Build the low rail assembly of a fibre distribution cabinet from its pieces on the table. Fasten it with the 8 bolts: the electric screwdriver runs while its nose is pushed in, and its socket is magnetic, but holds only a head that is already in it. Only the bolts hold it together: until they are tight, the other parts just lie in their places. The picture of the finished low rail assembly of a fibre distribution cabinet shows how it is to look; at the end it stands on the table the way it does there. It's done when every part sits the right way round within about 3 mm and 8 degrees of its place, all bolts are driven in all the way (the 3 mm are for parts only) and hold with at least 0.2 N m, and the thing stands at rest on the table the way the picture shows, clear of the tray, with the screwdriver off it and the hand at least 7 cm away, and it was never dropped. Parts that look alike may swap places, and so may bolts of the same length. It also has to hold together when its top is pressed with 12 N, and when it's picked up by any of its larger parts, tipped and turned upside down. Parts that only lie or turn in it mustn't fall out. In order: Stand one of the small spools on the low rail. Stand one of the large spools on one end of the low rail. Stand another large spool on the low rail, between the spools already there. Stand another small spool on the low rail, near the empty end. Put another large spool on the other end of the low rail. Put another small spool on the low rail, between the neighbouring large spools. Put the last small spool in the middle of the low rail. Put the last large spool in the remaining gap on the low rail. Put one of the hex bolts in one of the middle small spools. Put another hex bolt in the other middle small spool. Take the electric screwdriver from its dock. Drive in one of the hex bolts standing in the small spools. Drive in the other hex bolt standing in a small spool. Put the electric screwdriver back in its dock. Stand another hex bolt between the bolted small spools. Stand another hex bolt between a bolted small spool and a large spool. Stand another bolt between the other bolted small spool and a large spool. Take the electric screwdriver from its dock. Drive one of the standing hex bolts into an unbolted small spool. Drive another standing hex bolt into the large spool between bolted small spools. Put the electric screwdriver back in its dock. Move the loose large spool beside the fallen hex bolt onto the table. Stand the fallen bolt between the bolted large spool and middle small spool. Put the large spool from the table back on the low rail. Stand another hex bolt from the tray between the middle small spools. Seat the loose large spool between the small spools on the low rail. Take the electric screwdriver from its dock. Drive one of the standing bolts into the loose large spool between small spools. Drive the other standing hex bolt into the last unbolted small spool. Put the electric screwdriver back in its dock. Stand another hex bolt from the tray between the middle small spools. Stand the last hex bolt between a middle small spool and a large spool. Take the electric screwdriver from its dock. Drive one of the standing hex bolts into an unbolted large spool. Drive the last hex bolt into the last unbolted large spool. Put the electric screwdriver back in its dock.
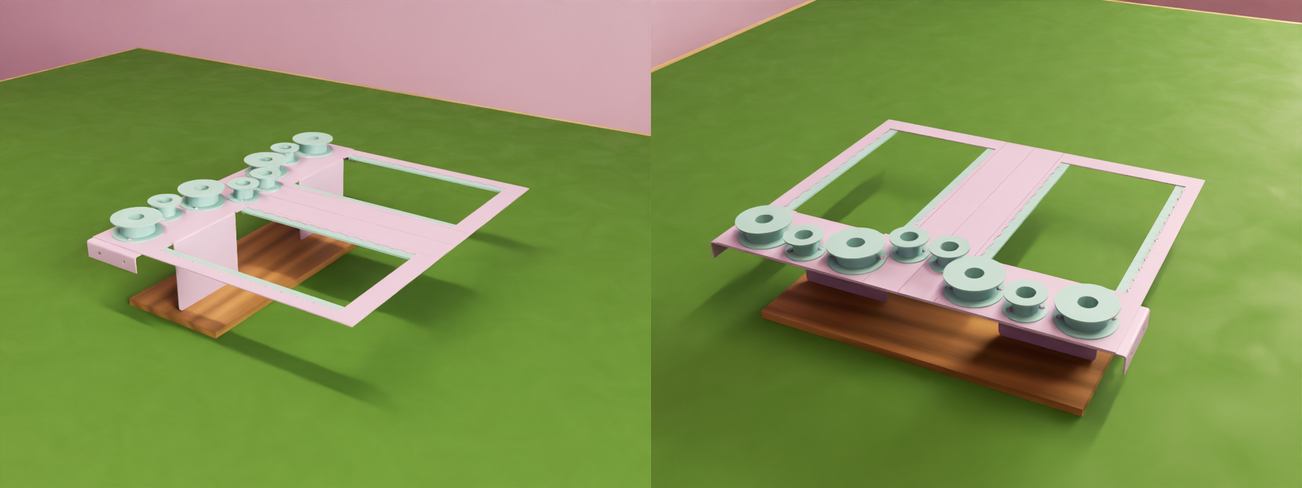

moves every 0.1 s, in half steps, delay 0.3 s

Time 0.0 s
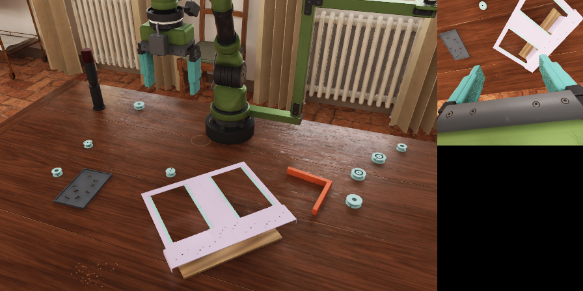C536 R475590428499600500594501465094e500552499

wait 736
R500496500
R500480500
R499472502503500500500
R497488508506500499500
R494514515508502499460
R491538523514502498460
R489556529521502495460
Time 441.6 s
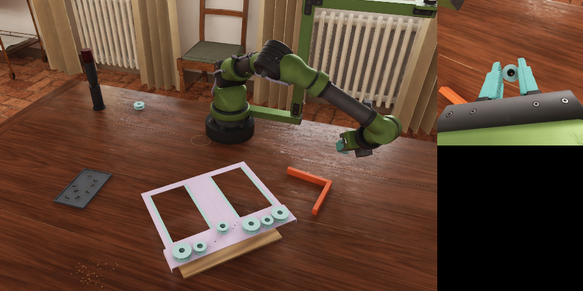C536 R589663473487571569598499520028e531588458

R404486445502462501500
R410486437499462502500
R414486428499464502500
R420486420502464501500
R423486415502462501500e496500499
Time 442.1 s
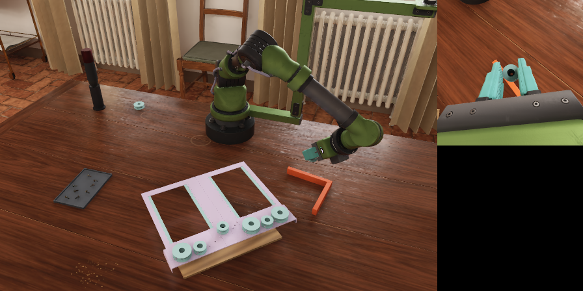C536 R561659460464571560585499553028e522582459

R424488413499462502500
R424490413499462502500
R427488412499462502500
R429488414500462500500
R427488412500462500500
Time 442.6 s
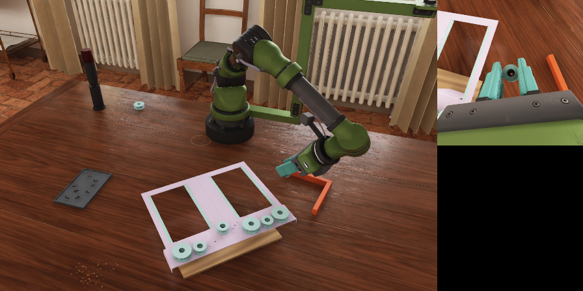C536 R539656438445571544562499578028e520580460

R428486411499462502500e480504493
R431488413499464502500
R435492415500466500500
R446502431500470500500
R459514450497476500500
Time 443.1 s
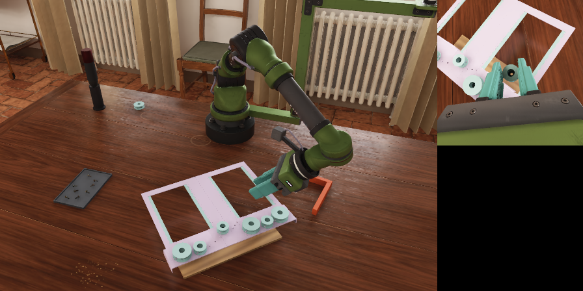C536 R519652414433571523531499595028e517580460

R477520470497484500500
R491520489
R498514499500498500500
R500504500500498500500
hold
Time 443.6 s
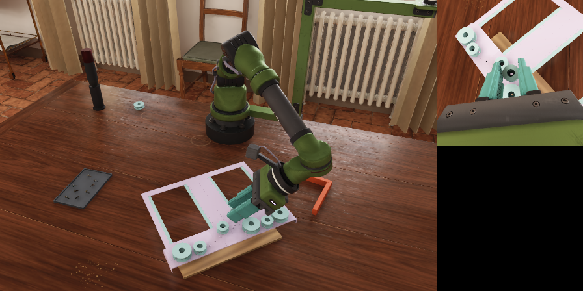C536 R506654398429570506508500600028e513583457

hold
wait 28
R500502500
R500504500500500497500
R500506500
R500508500
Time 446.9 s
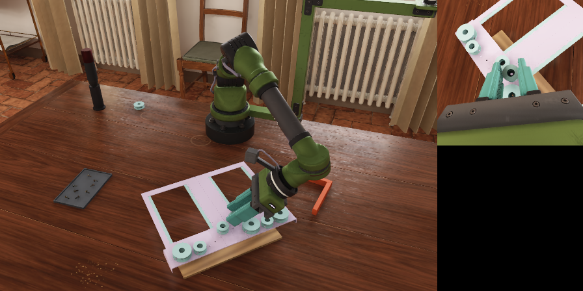C536 R506655398429570505506500600028e512583457

R500510500501500498500
R500510500
R500508500
R500508500
R500506500
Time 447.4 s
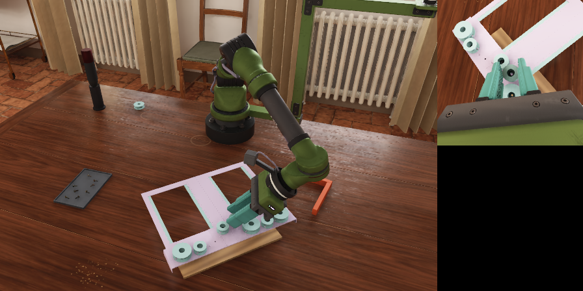C536 R506657398430571505506500600028e512584457

R500506500
hold
R500502500
hold
hold
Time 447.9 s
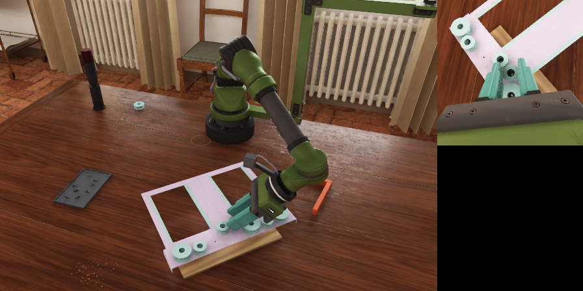C536 R506659398431572505506499600028e512585456

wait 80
R500500500500500500505
hold
hold
hold
R499494502
R499478502498502499500
R495466507497506498500e490484510
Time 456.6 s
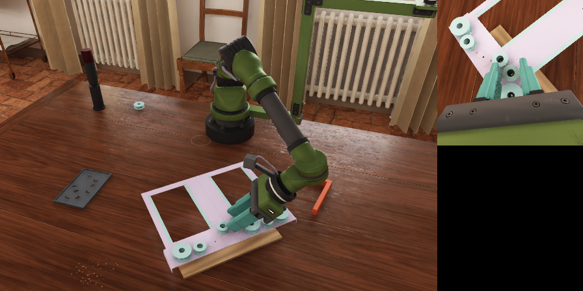C536 R506659398431572505506499600033e512585456

R486464517495514497500
R471466531492520494500
R455468547489528492500
R443470558487534491500
R437472566486538492500
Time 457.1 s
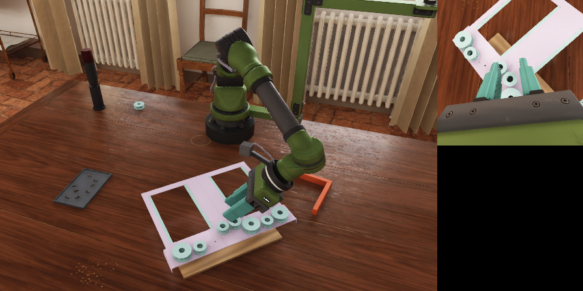C536 R504652400433573508514502599033e509581458

R435478572484540491540e446452560
R435484576484540491540
R435490579485540494540
R440492583485540494540
R442496584483540493535
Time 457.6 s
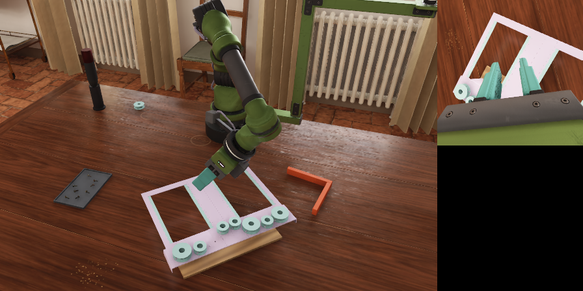C536 R489645416442580517543513589033e496567472

R441500581482540495500
R441502581483540496500
R446502582485542497500
R447500583485542497500
R449502584482540497500
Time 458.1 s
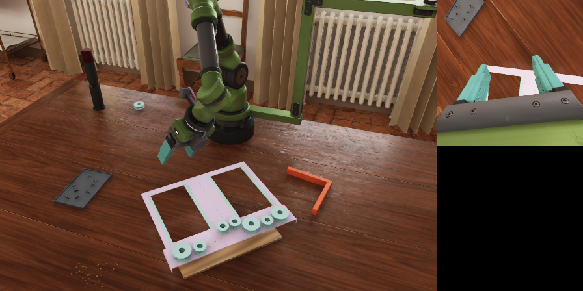C536 R470644441456587523577523560073e490556493

R449504587482540497500
R452502586484542499500
R454500587484542501500
R457498590484540501500
R459498591483540500500
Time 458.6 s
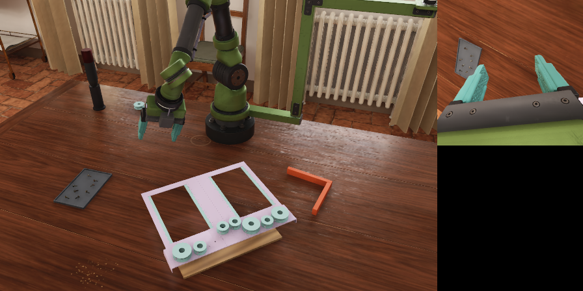C536 R455644464469592523594527522080e497550510

R457498590483542500500
R457498590484542501500
R460500592485542504500
R464502594485542504500
R466502591485542504500
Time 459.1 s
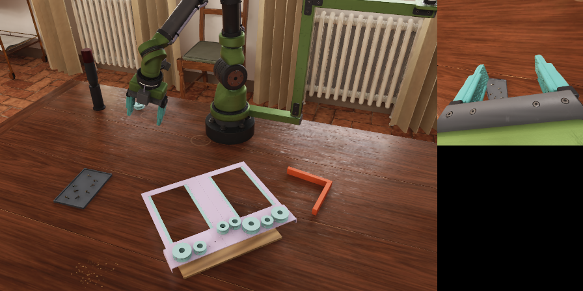C536 R443644489477596518594527478080e508548519

R468502592485542504500e497500515
R472502595485542504500
R477502596485542504500
R483502598485542507500
R489506592487540508500
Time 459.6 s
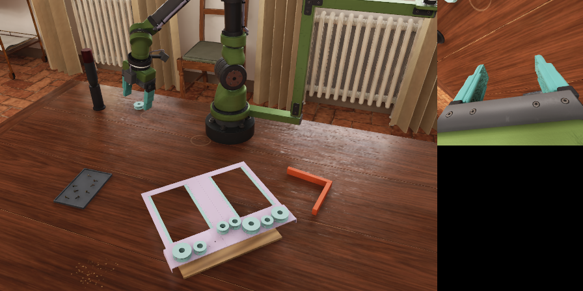C536 R433645515480597512576523439080e510548522

R495516584488538506500
R498526577488536506500
R501538569488534506500
R501546562488534506500
R503550556488532506500e439508489
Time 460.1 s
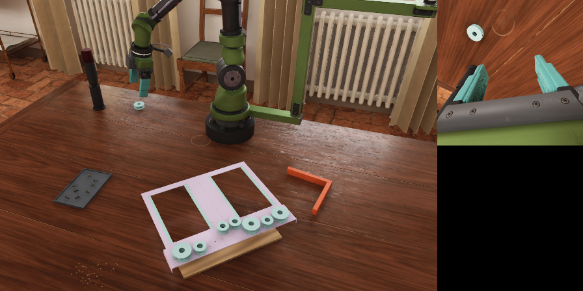C536 R430647540478597507545516412080e507548524

R505552549491530506500
R505552545493528507500
R505546538494526505500e439516497
R504540529492522504500
R503538527494520505500e449518506
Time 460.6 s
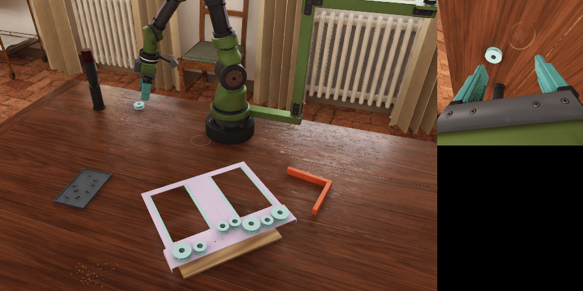C536 R431659555474597504519509402080e493550523

R503534524494518505500
R500528517495514504500
R499520512498510503500
R501512508499506502500
hold
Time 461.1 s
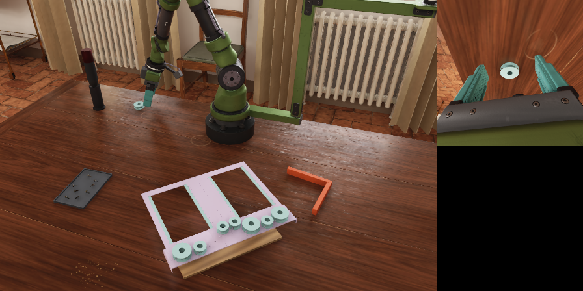C536 R432672564471596503497502400080e478554524

R499502502
hold
hold
R500498500
hold
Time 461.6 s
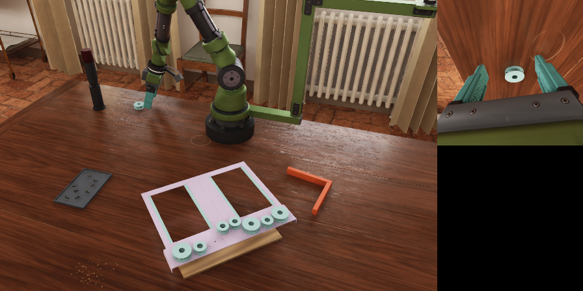C536 R432674565470595503493501400080e473556524

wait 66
R500500500500500500497
R496500499502488497500e488506486
R491500499507474493500e476512476
R486500500511460488500e467520467
R484500501512450486497e462524464
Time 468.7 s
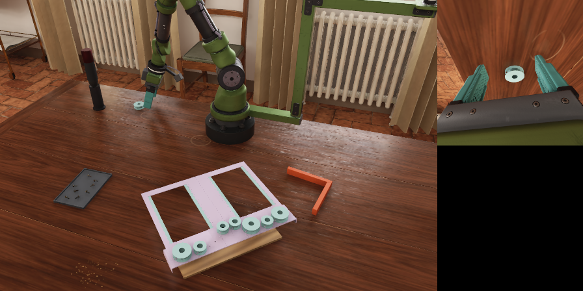C536 R432674565470595503494501400080e473556524

R482500502512446486500
R480500501510444485497e476516488
R481500499509442484500e471522485
R481502499508442486497
R481502499506442487500e480516498
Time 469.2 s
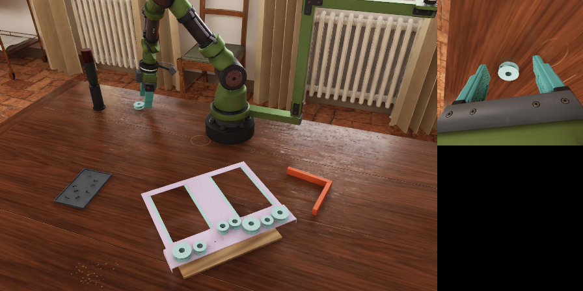C536 R428674566481598502538509408071e465561516

R483502500505444486497
R486504500503448485500e477520494
R490506500502452490500e477520494
R493512500500464493500
R494516501501478496500
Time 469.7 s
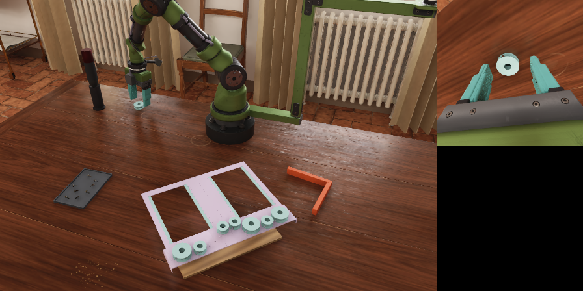C536 R423674565493600501579506438065e459566515

R499518502500490497500
R499518502500498500497
R500512500
hold
R500500500
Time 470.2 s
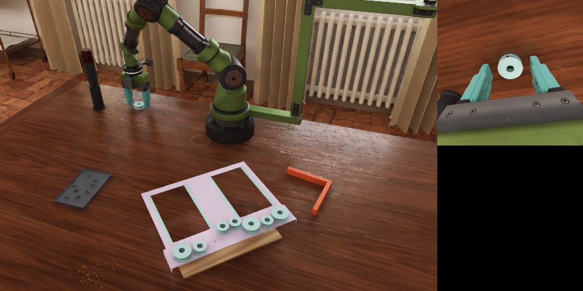C536 R421678566501600500593499464065e454571515

hold
R500500500500500500497
hold
R500500500500500500497
hold
